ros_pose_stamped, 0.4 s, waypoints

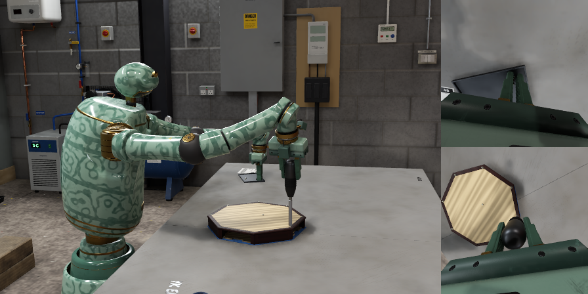R 676 -366 971, 13 24 -96, 87 -49 0, 36. L 651 364 775, 0 0 -100, -33 -94 0, 7. Base. Camera 417 -1952 1373, 3 98 -19, 100 -3 -2
right_pose: {position: {x: 0.6757, y: -0.3660, z: 0.9712}, orientation: {x: -0.855, y: -0.501, z: -0.117, w: 0.070}}
right_gripper: {position: 0.0358}
left_pose: {position: {x: 0.6509, y: 0.3635, z: 0.7750}, orientation: {x: -0.986, y: 0.166, z: -0.001, w: 0.001}}
left_gripper: {position: 0.0074}
base: {forward: 0.0000, left: 0.0000, turn_left: 0.000}

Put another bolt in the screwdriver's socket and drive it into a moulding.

right_pose: {position: {x: 0.6760, y: -0.3670, z: 0.9663}, orientation: {x: -0.855, y: -0.501, z: -0.118, w: 0.072}}
right_gripper: {position: 0.0258}
left_pose: {position: {x: 0.6512, y: 0.3634, z: 0.7747}, orientation: {x: -0.987, y: 0.164, z: 0.001, w: -0.003}}
left_gripper: {position: 0.0087}
base: {forward: 0.0000, left: -0.0001, turn_left: 0.000}
